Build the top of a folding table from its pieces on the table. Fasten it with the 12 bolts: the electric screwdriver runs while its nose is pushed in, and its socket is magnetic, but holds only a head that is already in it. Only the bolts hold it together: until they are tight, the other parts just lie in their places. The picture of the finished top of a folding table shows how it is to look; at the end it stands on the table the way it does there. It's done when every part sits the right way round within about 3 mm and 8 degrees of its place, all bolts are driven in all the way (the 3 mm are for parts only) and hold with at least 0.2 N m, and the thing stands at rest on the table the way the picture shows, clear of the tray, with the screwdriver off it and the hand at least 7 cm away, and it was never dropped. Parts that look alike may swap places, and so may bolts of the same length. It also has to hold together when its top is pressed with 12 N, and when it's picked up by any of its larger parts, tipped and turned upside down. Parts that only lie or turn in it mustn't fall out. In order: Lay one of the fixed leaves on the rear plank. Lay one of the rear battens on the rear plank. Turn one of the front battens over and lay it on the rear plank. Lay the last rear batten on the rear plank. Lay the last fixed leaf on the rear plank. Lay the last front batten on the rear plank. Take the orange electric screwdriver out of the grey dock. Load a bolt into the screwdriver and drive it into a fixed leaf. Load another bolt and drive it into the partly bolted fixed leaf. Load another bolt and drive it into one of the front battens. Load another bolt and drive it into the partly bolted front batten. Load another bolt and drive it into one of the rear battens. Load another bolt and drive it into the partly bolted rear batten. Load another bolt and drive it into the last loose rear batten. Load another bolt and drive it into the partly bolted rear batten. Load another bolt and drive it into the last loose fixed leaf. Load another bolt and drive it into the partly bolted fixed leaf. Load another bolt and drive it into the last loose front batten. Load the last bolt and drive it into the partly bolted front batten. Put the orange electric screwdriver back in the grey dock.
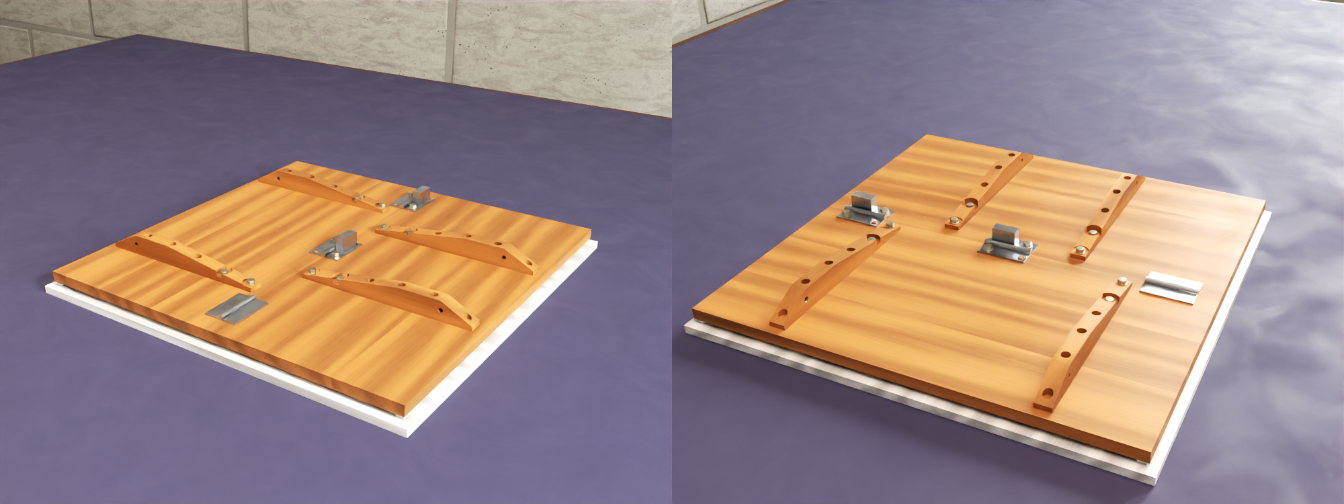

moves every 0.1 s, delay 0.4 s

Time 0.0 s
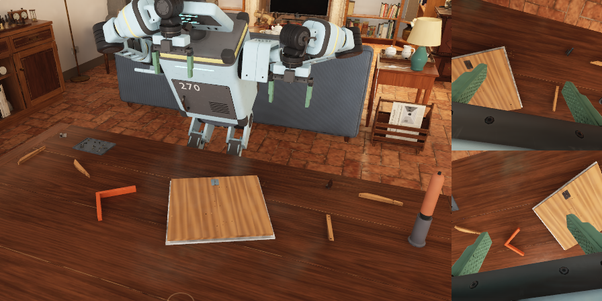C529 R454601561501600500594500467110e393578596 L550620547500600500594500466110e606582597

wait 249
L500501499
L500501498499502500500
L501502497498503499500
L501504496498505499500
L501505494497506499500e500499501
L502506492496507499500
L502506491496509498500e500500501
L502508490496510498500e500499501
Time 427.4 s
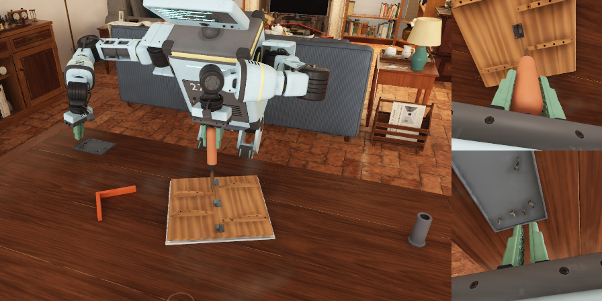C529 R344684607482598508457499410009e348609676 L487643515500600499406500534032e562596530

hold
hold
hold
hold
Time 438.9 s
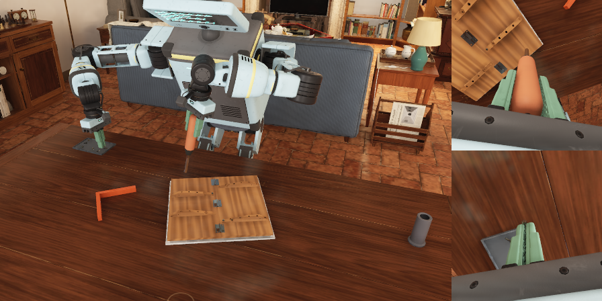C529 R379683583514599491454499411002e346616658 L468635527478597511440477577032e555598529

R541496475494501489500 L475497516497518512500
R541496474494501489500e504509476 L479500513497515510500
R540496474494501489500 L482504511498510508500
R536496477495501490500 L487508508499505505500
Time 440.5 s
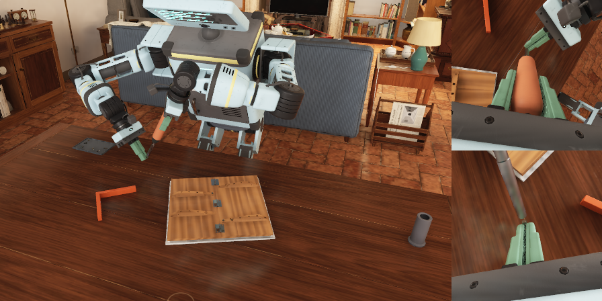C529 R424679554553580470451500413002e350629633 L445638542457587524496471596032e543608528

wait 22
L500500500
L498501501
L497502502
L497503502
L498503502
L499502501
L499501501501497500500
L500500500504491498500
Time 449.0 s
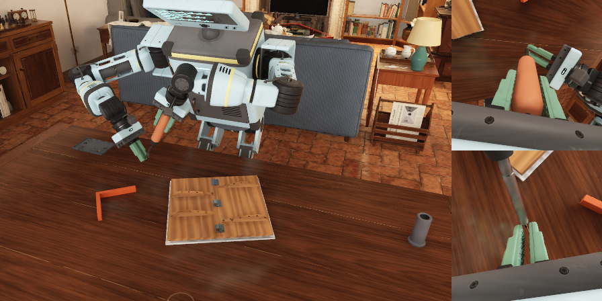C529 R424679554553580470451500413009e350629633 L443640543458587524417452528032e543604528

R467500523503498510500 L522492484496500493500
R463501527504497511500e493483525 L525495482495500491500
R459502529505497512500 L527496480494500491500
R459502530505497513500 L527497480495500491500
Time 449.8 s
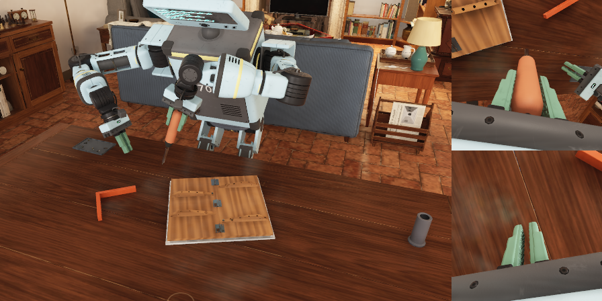C529 R401678570535591479455496411009e346619650 L458635531472595515411469532032e550597528

R458503529506496513500 L526501481495500491500
R458502530506497512500 L523504482495500492500
R458501530506497512500 L519507486496500493500
R458501530506497512500 L512510491497500495500
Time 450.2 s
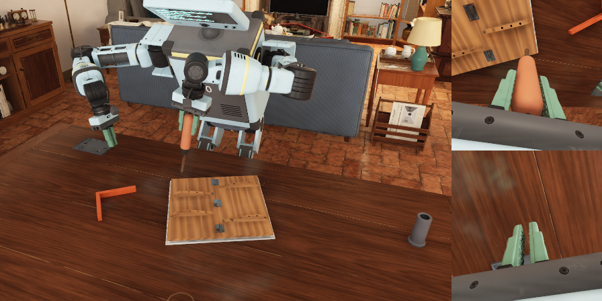C529 R385679581519597486460494409009e346615660 L468635524485599508407483533032e552594529

R459501529506497512500 L507511495
R462502528506497512500 L503509498499500499500
R468504524505497510500 L501506500
R476508518504498507500
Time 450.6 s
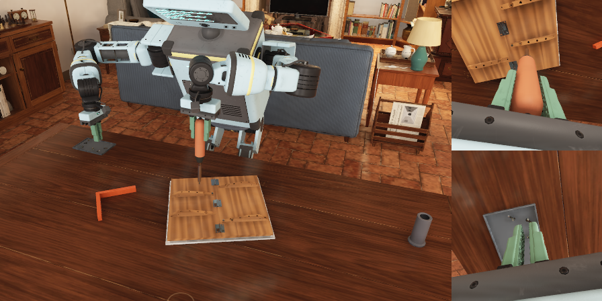C529 R364680596499600496466496406009e347610673 L479638515499600500406499534032e555593529

R484510510503499505500
R493508504
R498506501
hold
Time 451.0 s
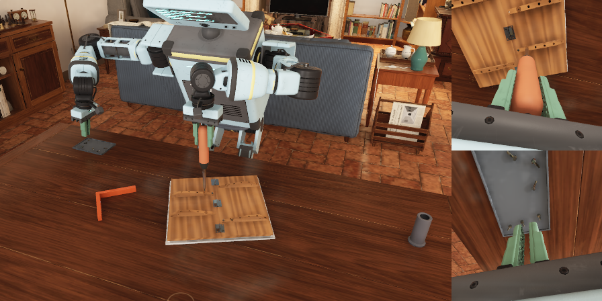C529 R350681607485599503471498404009e349608679 L480641515500600499406500534032e556595529

hold
hold
hold
hold
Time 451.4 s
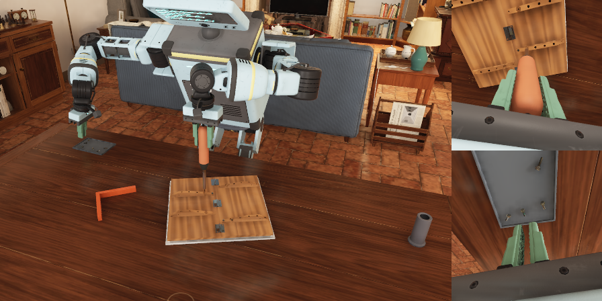C529 R346685610481598505472500404009e349608679 L480642515500600499406500534032e556595529

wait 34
L500501500
L500503500
L500505501
L500505501
L500504500
L500503500
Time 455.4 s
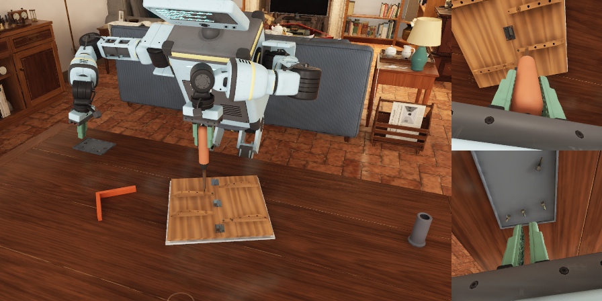C529 R346685610481598505472500404009e349608679 L480642515500600499406500534032e556595529

L500502500
L500501500
hold
hold
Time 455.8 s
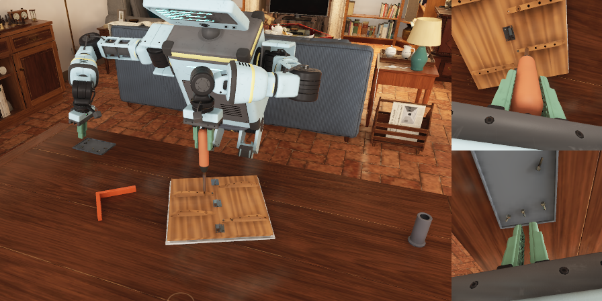C529 R346685610481598505472500404009e349608679 L480644515500600499406500534032e556596529

hold
hold
hold
hold
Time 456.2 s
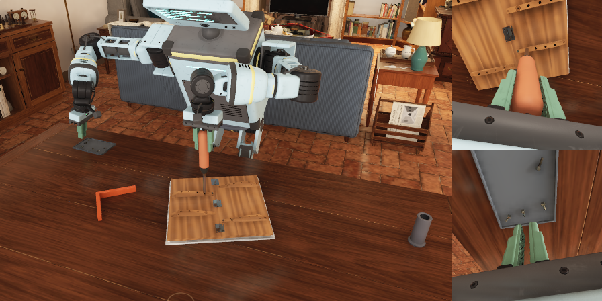C529 R346685610481598505472500404009e349608679 L480645515500600499406500534032e556597529

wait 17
R500502500 L500501500
R500505501 L500503500
R500508501500499500500 L500504500
R500510501 L500505500
R500510500500499500500 L500507500
R500510500 L500508500
R500509500
R500507500 L500506500
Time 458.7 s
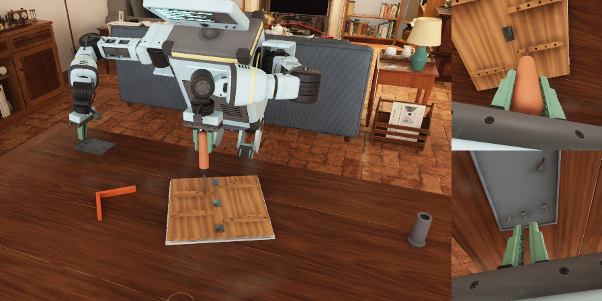C529 R346687610481598505472500404009e349608679 L480646515500600499406500534032e556597529

R500505499
R500503499
hold
R500501500501500500491 L500506499
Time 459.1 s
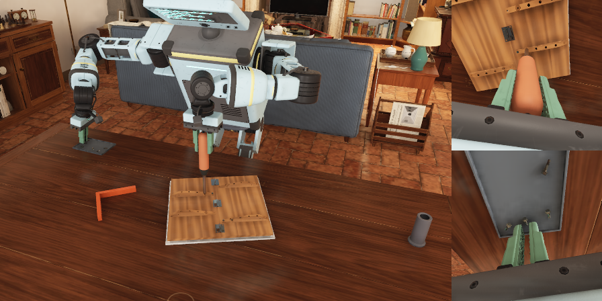C529 R346691610481598505473500404009e349609678 L480647515500600499406501534032e556598529

hold
R500502500500500500500
hold
hold
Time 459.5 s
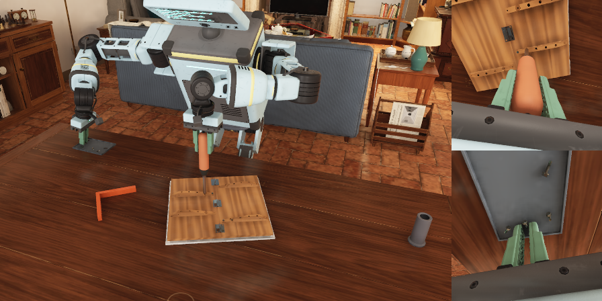C529 R346692610481598505473500404008e348609678 L480647515500600499406501534032e556598529

hold
L500506500
hold
hold
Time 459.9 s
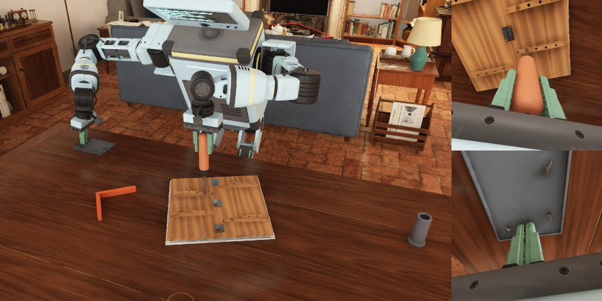C529 R346692610480598505473500404001e348609678 L480647515500600499406500534032e556598529

L500506499
hold
hold
hold
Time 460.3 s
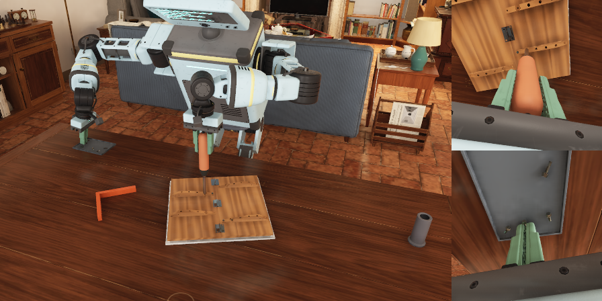C529 R346692610480598505473500404002e348609678 L480648515500600499406500534032e556598529

L500506500
hold
hold
hold
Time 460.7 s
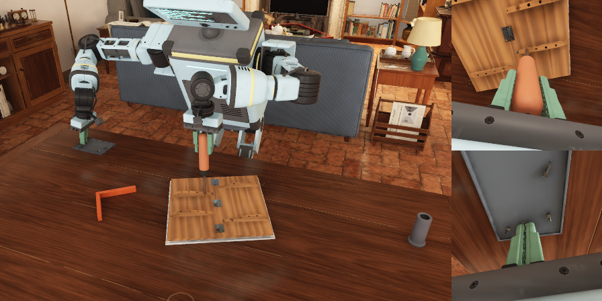C529 R346692610480598505473500404002e348609678 L480648515500600499406500534032e556598529

L500506500
hold
hold
L500506499
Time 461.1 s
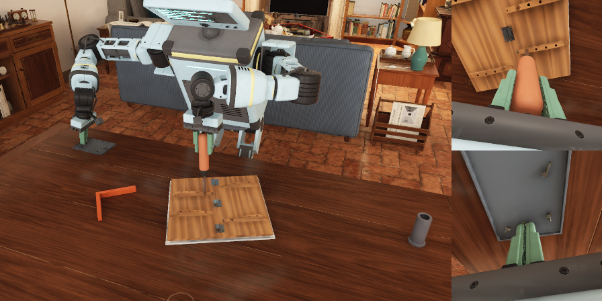C529 R346692610480598505473500404002e348609678 L480648515500600499406500534032e556598529

hold
hold
L500506500
hold
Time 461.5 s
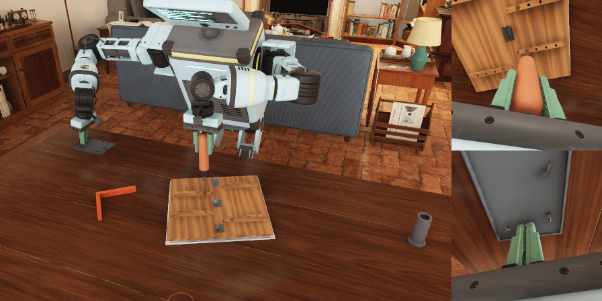C529 R346692610480598505473500404002e348609678 L480648515500600499406500534032e556598529

hold
hold
hold
L500506500
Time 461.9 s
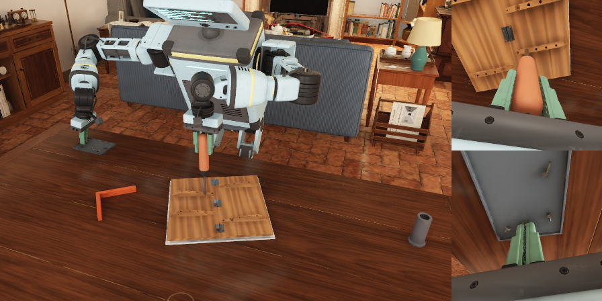C529 R346692610480598505473500404002e348609678 L480648515500600499406500534032e556598529

hold
hold
hold
hold
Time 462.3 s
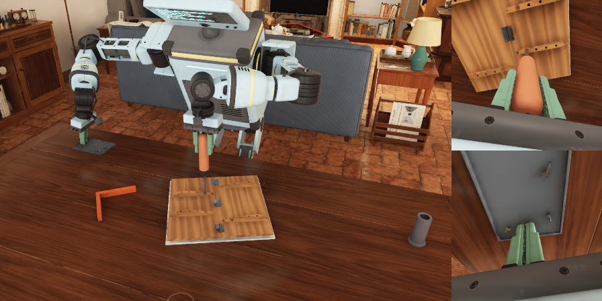C529 R346692610480598505473500404002e348609678 L480648515500600499406500534032e556598529

hold
hold
hold
hold
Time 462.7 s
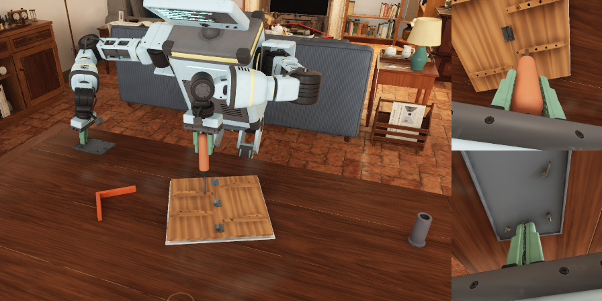C529 R346692610480598505473500404002e348609678 L480648515500600499406500534032e556598529

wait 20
R500501500
R500498500 L500503499
R500494499 L500499500
R503489497499500499500 L500494500e501493501
R509487493499501497500 L499489501500501501500
R517488488498502495500 L496482503501504502500
R526491482496502493500 L492481506501508503500
R533494477495502491500 L488485510502512505500
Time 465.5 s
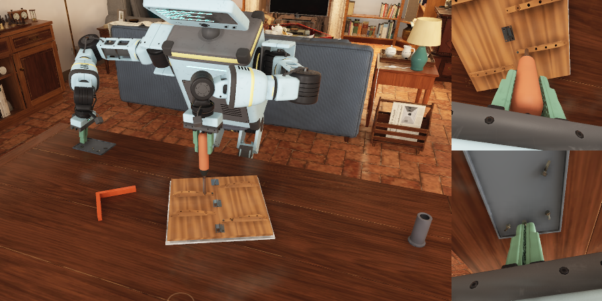C529 R347690609481598505473500404002e349609678 L480647515500600499406500534032e556597529

R538495473494503489500 L483488514503517507500
R539496472494503488500 L479490515503520509500
R540496472495503488500 L477491517503522511500
R540497473495504488500e497507477 L477492517502522511500
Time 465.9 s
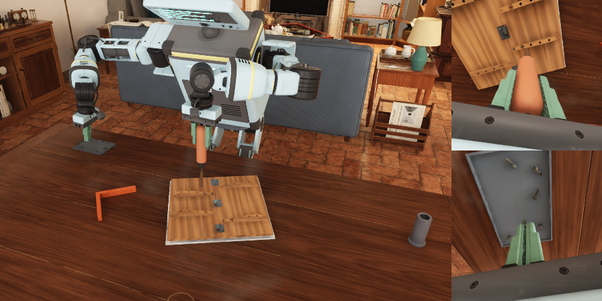C529 R355685603489599501470498404002e348609676 L478641516496600500409497542032e556595529

R539497472495504489500 L477493517501522511500
R539496472495503489500 L477493517500522512500
R540496472495503488500 L477493517499521513500
R539496472495503488500 L477494518499520513500
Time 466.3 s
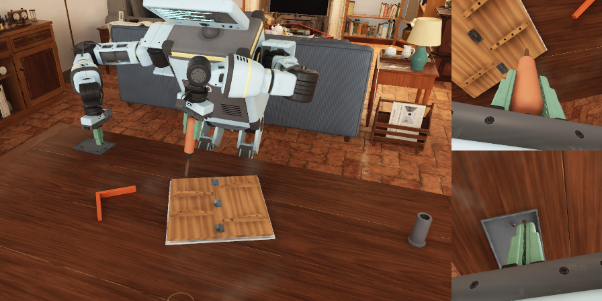C529 R375684589509599492464496407002e346614665 L467636524482598509431481570032e553597529

R539496472495503488500e501508475 L477495518499520512500
R540497472495503488500 L477496517498519512500e492508499
R540496472495503488500 L479498516497517512500
R539496472495503488500 L482501513498513510500
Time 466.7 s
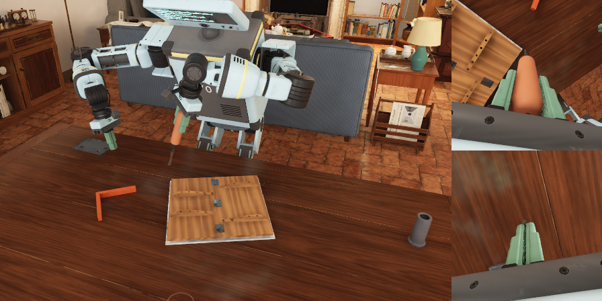C529 R390682578523596485460495409002e346617657 L458634531470594516458472586032e550600528

R538496473496503488500 L486506510499509507500
R535496475497503489500 L490509506
R529497479497503491500 L493508504500502501500
R521498486497502494500e505505487 L496506502
